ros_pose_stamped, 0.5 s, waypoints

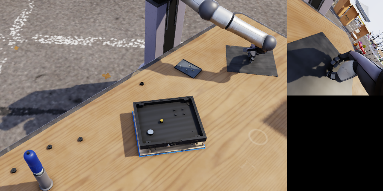R 527 -33 776, 0 0 -100, -65 76 0, 22, tips 12 22 105, 20 57 105, 5 57 105, -8 34 55. Base. Camera 983 -1179 1788, -47 44 -77, 67 75 1
pose: {position: {x: 0.5266, y: -0.0334, z: 0.7762}, orientation: {x: 0.344, y: -0.939, z: 0.000, w: 0.001}}
gripper: {position: 0.0224}
thumb: {thumb_x: 0.0122, thumb_y: 0.0217, thumb_z: 0.1045}
index: {index_x: 0.0198, index_y: 0.0567, index_z: 0.1050}
middle: {middle_x: 0.0052, middle_y: 0.0568, middle_z: 0.1054}
ring: {ring_x: -0.0082, ring_y: 0.0335, ring_z: 0.0552}
base: {forward: 0.0000, left: 0.0000, turn_left: 0.000}

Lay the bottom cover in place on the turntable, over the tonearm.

pose: {position: {x: 0.5266, y: -0.0334, z: 0.7735}, orientation: {x: 0.343, y: -0.939, z: 0.000, w: 0.001}}
gripper: {position: 0.0223}
thumb: {thumb_x: 0.0110, thumb_y: 0.0212, thumb_z: 0.1044}
index: {index_x: 0.0198, index_y: 0.0569, index_z: 0.1051}
middle: {middle_x: 0.0051, middle_y: 0.0571, middle_z: 0.1049}
ring: {ring_x: -0.0089, ring_y: 0.0335, ring_z: 0.0552}
base: {forward: 0.0001, left: 0.0001, turn_left: 0.000}
